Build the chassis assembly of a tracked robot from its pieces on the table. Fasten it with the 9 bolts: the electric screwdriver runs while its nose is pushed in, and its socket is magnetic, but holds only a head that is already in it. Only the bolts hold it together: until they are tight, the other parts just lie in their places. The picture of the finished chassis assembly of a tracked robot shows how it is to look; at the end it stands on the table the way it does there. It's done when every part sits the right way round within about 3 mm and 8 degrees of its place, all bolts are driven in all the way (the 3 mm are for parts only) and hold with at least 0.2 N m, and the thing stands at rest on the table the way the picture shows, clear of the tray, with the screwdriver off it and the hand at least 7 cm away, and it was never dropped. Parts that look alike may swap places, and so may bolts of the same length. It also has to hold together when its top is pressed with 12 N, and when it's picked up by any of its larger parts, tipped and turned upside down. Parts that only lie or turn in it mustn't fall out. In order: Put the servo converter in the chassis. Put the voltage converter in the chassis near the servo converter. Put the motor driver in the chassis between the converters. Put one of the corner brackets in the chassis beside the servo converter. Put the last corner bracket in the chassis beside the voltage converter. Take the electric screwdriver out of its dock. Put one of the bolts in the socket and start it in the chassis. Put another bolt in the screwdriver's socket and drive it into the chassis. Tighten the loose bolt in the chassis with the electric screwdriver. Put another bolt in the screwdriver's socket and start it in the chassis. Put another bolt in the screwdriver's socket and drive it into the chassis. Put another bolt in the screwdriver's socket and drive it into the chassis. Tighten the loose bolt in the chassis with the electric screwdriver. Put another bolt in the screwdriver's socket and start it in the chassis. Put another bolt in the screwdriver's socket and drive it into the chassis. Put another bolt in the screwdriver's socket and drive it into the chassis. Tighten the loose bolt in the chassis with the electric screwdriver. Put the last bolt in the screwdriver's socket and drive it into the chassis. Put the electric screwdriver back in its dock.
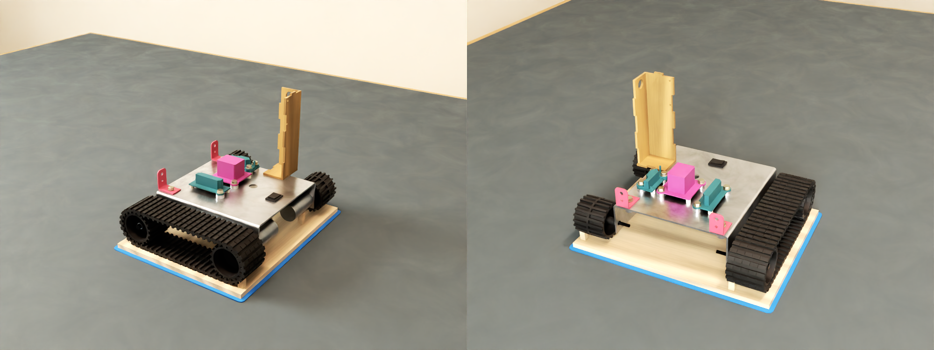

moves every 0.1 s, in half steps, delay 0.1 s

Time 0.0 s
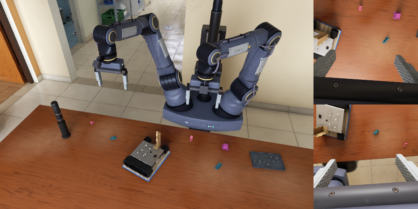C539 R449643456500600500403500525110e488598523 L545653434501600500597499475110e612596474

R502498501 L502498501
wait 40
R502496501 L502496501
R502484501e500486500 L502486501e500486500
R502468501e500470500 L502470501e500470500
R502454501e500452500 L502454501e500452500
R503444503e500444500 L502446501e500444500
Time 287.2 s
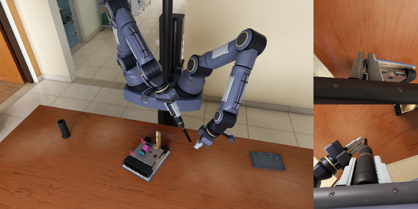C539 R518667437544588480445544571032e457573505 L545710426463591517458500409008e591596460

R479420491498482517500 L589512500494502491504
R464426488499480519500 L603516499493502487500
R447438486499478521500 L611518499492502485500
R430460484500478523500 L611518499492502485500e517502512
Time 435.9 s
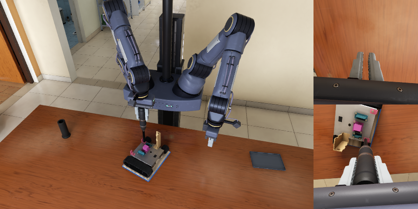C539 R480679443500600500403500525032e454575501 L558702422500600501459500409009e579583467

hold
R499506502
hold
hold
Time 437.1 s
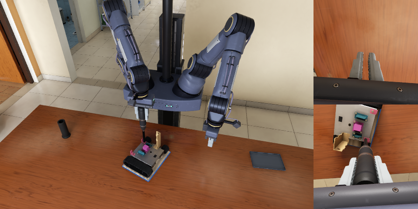C539 R480679443500600500403500525032e453575501 L558702422500600501459500409009e579583467

hold
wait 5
R499502502
R499506502
R499508502
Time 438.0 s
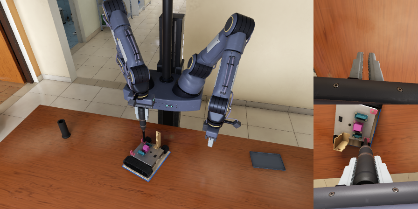C539 R480679443500600500403500525032e453575501 L558702422500600501459500409009e579583467

R499508502
R499508502
hold
hold
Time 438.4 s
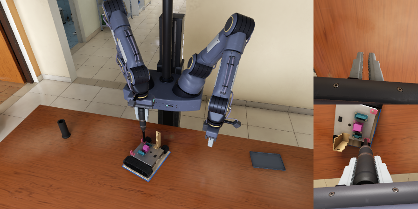C539 R480679443500600500403500525032e454575501 L558702422500600501459500409009e579583467

hold
hold
R500506502
hold
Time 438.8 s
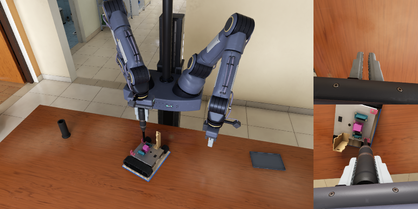C539 R480680443500600500403500525032e454575501 L558702422500600501459500409009e579583467

hold
hold
R499506504
hold
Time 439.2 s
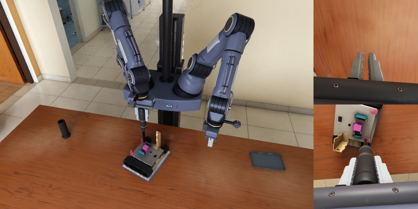C539 R480680443500600500403500525032e454575501 L558702422500600501459500409009e579583467

hold
hold
hold
hold
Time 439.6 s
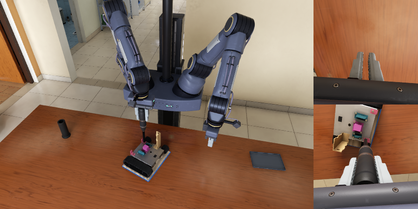C539 R480680443500600500403500525032e454575501 L558702422500600501459500409009e579583467

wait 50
R499504502
R499498502
R499488502
R499474504
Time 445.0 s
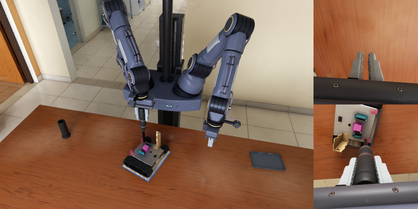C539 R480679443500600500403500525032e453575501 L558702422500600501459500409009e579583467

R499462504
R499456502
R495462503
R481472507
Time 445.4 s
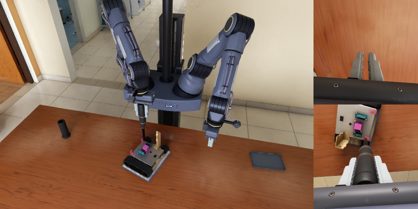C539 R480672443500600500403500525032e452573505 L558702422500600501459500409009e579583468

R462480512
R436484516
R419484520
R405482524
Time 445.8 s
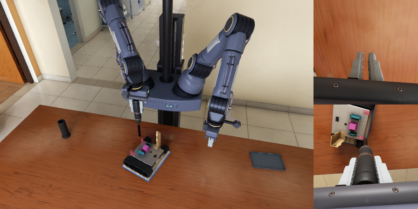C539 R470669445501600500403500525032e445571511 L558702422500600501459500409009e579583467

R401480525
R395480526
R395482526
R397482526
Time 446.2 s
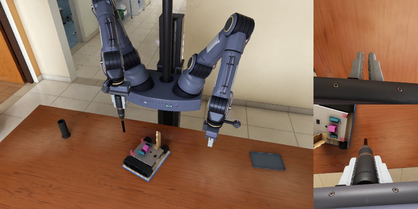C539 R449665450501600500403501525032e437571520 L558702422500600501459500409009e579583467

R397482526
R397482526
R395480526
R397480526
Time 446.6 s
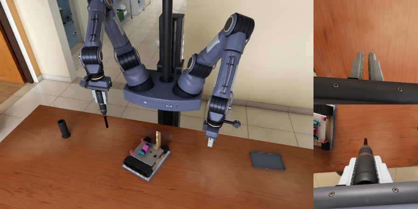C539 R428662455501600500403501525032e432571527 L558702422500600501459500409009e579583467

R397480526
R400482527
R397482526
R395482526
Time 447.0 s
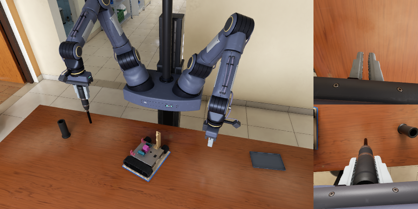C539 R407658460501600500403501525032e429571530 L558702422500600501459500409009e579583467

R399480523
R399480525
R401482525
R407486525
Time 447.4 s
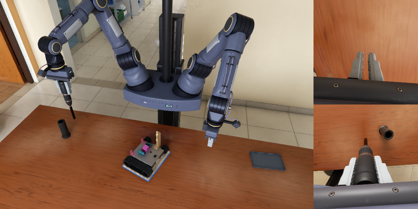C539 R385655465501600500403501525032e426573527 L558702422500600501459500409009e579583467

R425494521
R444510516
R466528511
R483548504
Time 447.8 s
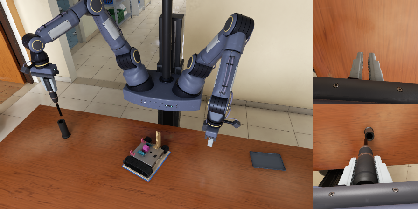C539 R370656469501600500403501525032e422575522 L557702422500600501459500409009e579583467

R497562503500500502500
R502568501
R503568503e493512471
R502568501
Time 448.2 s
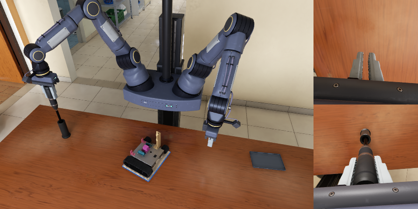C539 R369669469500600501403500525032e420578517 L557702422500600501459500409009e579583467

R502566501
R500560502
R501550504
R502536501
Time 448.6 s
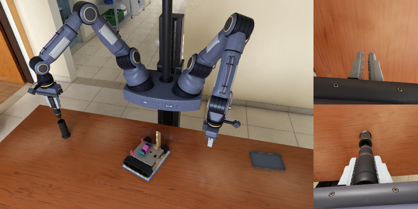C539 R369684469500600501403500525032e417581512 L557702422500600501459500409009e579583468

R502520501
hold
R500498502
hold
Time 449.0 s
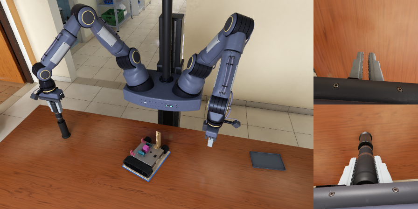C539 R369688469500600501403500525032e417582510 L557702422500600501459500409009e579583468

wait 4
R502498501
R502504501
R502508501
R501508504
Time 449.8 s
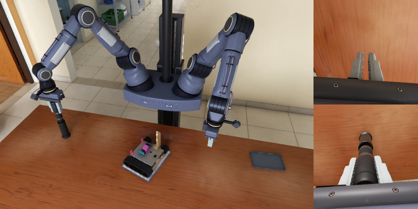C539 R369689469500600501403500525032e416583510 L557702422500600501459500409009e579583468

R501504504
R502502501
R502502501
hold
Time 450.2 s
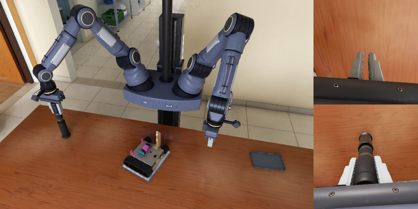C539 R369690469500600500403500525032e416583509 L557702422500600501459500409009e579583468

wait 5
R503498503500500500518
R503500503
hold
R500500502
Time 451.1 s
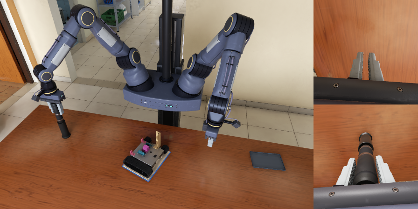C539 R370691469500600500403500525050e416583510 L558702422500600501459500409009e579583467

hold
R500490502
R500478502
R500456502
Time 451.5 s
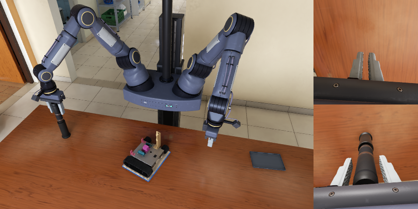C539 R369689469500600500403500525050e416582510 L557702422500600501459500409009e579583467

R500434502
R500418502
R500414502
R500428502
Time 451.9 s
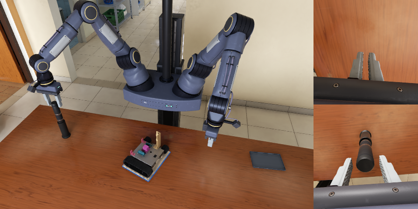C539 R369674469499600500403499525050e420578517 L558702422500600501459500409009e579583467

R500450502
R502472501
hold
hold
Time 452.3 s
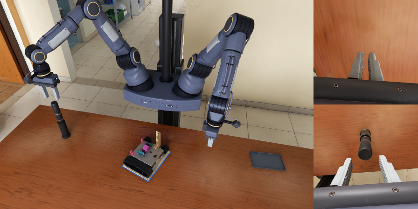C539 R369667469500600500403500525050e421577519 L558702422500600501459500409009e579583467

hold
hold
hold
hold
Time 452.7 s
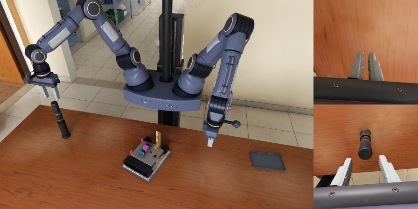C539 R369667469500600500403500525050e421577519 L558702422500600501459500409009e579583467

hold
hold
hold
hold
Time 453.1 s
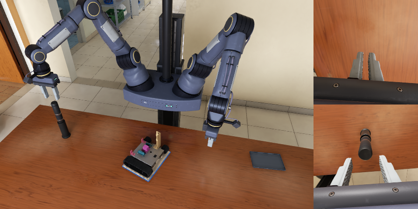C539 R369667469500600500403500525050e421577519 L558702422500600501459500409009e579583467

done
